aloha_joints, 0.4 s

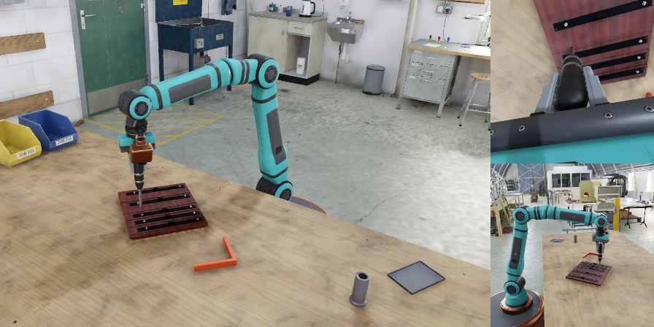R joints 16 9 90 0 80 -70, 726 -190 194, 0 0 -100, -81 59 0, 32. Base. Camera 1670 808 858, -77 -47 -43, -54 84 5
[0.277, 0.153, 1.571, -0.001, 1.395, -1.221, 0.29, 0.000, 0.000, 0.000]

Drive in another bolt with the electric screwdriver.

[0.351, 0.110, 1.629, -0.003, 1.380, -1.294, 0.00, 0.000, 0.000, 0.000]
